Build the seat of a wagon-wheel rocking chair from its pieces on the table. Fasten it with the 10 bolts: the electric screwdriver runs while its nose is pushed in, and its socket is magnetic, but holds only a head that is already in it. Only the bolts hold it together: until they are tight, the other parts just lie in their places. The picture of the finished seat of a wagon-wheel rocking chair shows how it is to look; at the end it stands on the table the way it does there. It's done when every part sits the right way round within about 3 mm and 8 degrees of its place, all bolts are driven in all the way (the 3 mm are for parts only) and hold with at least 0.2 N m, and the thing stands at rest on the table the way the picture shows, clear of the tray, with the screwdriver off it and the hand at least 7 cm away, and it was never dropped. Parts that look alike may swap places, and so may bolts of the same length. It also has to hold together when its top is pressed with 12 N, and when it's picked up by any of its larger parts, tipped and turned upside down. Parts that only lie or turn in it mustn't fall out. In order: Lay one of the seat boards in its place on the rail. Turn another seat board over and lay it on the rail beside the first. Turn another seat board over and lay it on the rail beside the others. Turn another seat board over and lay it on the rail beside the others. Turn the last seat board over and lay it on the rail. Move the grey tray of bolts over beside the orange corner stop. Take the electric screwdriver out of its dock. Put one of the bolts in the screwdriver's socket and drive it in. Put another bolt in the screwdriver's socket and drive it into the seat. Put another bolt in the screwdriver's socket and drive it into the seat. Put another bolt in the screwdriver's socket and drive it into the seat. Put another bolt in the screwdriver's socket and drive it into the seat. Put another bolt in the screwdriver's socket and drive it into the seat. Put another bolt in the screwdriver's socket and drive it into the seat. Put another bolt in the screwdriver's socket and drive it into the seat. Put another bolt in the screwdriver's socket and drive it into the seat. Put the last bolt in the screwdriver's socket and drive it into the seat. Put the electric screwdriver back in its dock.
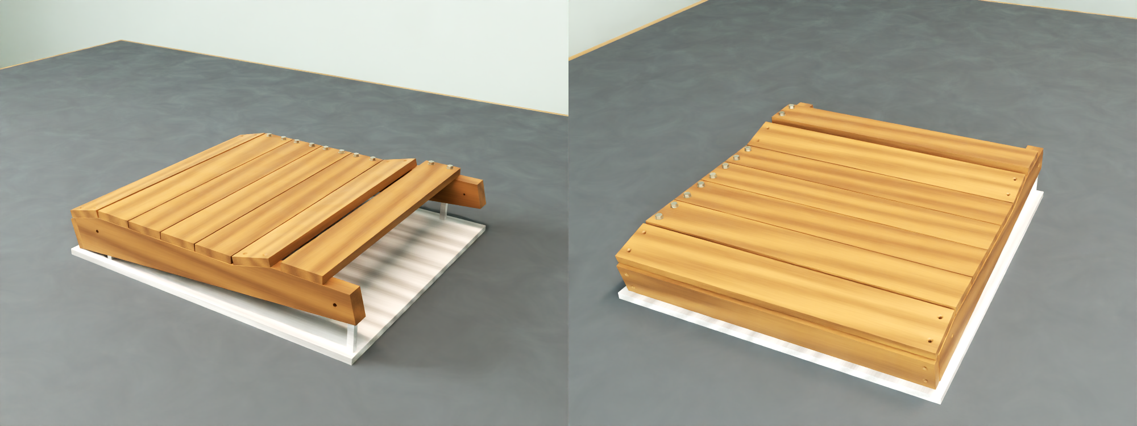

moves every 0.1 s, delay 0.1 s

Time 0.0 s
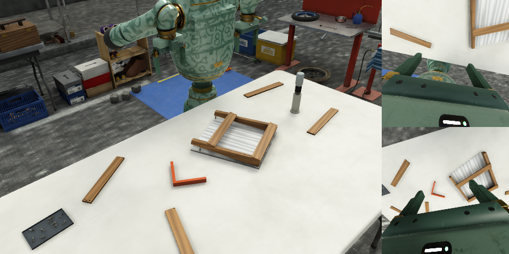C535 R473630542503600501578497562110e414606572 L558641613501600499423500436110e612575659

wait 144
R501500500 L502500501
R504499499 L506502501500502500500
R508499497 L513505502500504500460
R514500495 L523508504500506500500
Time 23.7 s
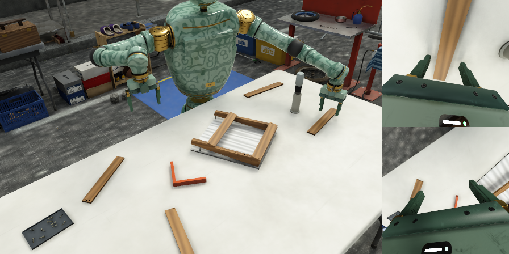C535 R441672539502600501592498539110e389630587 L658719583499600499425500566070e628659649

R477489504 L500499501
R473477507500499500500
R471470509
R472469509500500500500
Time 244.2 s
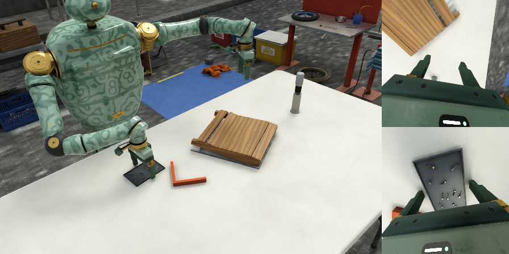C535 R439720494499600503431497573110e368671479 L553664588497600499467500594070e510620645

R500471500 L531491534501452499500
R500469500 L531490534500452500500
R499472500 L531492533500452500500
R499478501 L528493529501457499500
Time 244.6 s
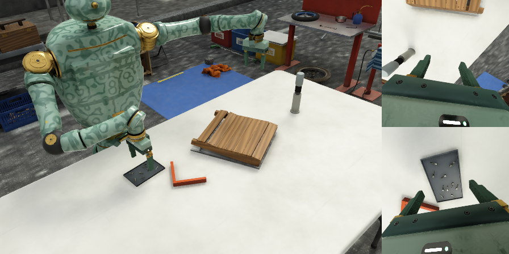C535 R438708494499600503431497573110e370664474 L568660603498600498412500547070e510619644

R500485501 L523494525501464499500
R500492500 L517495519501473499500
L511497512501483499500
R499499500 L506498506501491499500
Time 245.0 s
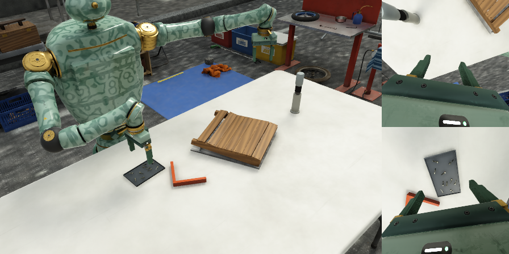C535 R438701494499600503431497573110e371659471 L579658614500600498400499492070e513620639

hold
hold
L500499500
hold
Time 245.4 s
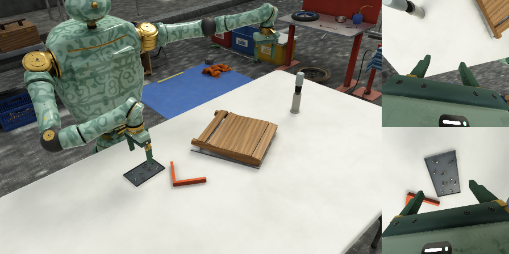C535 R438701494499600503431497573110e371659471 L581657616501600498401500484070e513620637

hold
hold
B500503498
B499510492
B497519486
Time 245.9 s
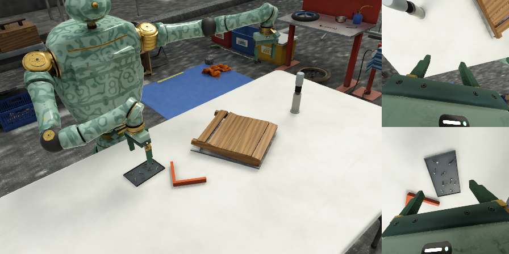C535 R438701494499600503431497573110e371659471 L581657615501600499401501484070e514620637

B497526481
B497532477
B496538472
B495542469
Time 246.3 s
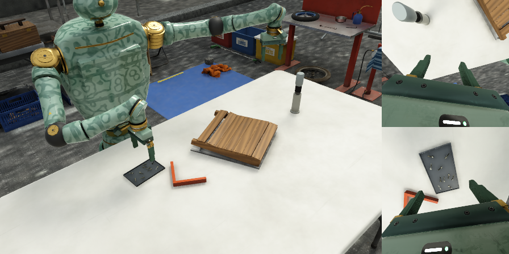C535 R441701499499600503436497576110e373659479 L590657612501600498401500490070e524620638

B495544468
B495544468
B495543468
B496540470
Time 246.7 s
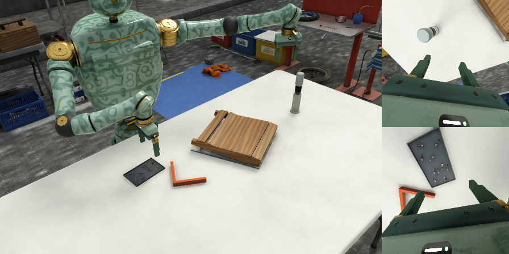C535 R447701507499600503443497582110e377659494 L606657605500600498400500500070e543620637

B496536474
B497529479
B498522484
B498514490
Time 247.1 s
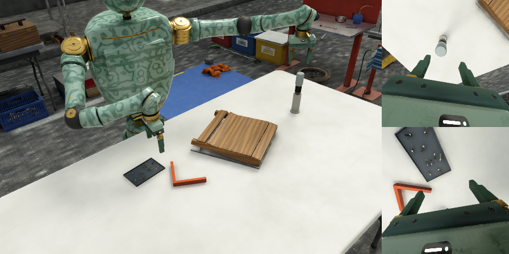C535 R452701513499600503450497587110e381659505 L619658598500600498400500508070e558620634

hold
hold
hold
hold
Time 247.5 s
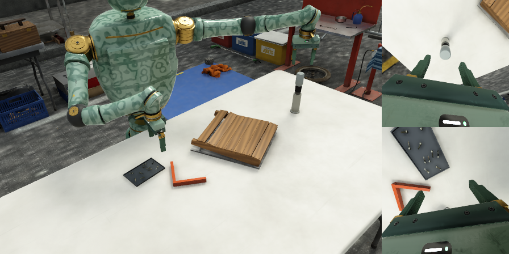C535 R453701514500600503452497587110e382659508 L621657596500600498400500509070e561620634

hold
hold
hold
hold
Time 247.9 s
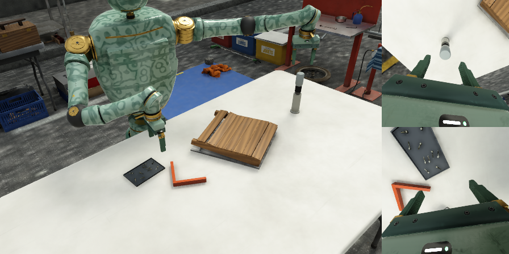C535 R453701514500600504452497587110e382659508 L621657596500600498400500509070e561620634

hold
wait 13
L500502501
L500506501
L500510501
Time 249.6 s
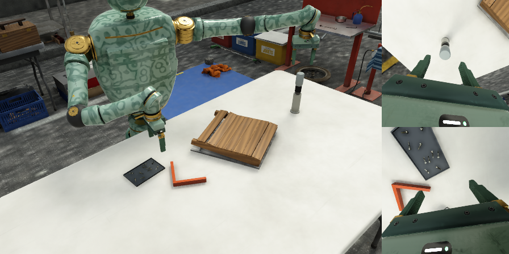C535 R453701514500600504452497587110e382659508 L621658596500600498400500509070e561621634

L500513501
L500512502
L500511502
L500507501
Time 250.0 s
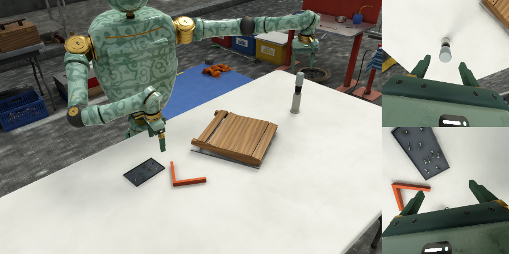C535 R453701514500600504452497587110e382659508 L621663597500600498400500509070e561622635

hold
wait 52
L500500501
R500497500 L500502501
R499494500500501500500 L500504500
